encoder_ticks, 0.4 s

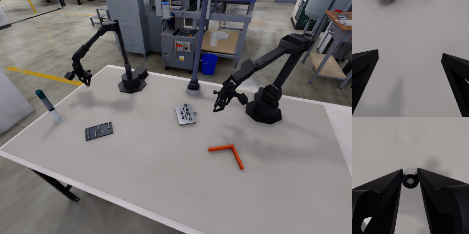R joints -59 1 125 0 53 130, 219 -739 50, 1 -2 -100, 15 99 -2, 15. L joints 50 -10 125 14 51 -47, 238 192 113, 1 -31 -95, -100 0 -1, 66. Camera 967 231 738, -66 -25 -71, -34 94 -2
1375,2054,3467,2043,2655,3523,15,2622,1933,3474,2213,2631,1512,66

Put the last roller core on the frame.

1551,2004,3482,2042,2668,3553,11,2622,1932,3474,2213,2631,1512,66
